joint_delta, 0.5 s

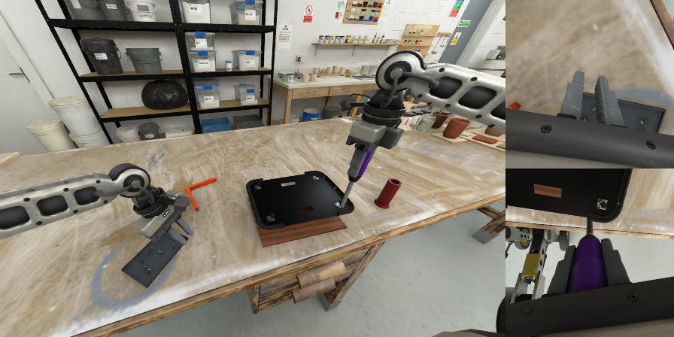R joints 125 81 -108 111 -79 103 15, 359 -389 242, 0 0 -100, 26 -97 0, 29. L joints 84 30 -98 91 -81 66 -80, 446 45 69, -9 -31 -95, -67 72 -17, 16. Torso joints 356. Base. Head -20 35. Camera 123 -30 486, 77 -28 -57, -34 -94 0

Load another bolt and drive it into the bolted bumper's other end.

R500499501500501501500472 L508468478453464551301500 B500500500 E500500
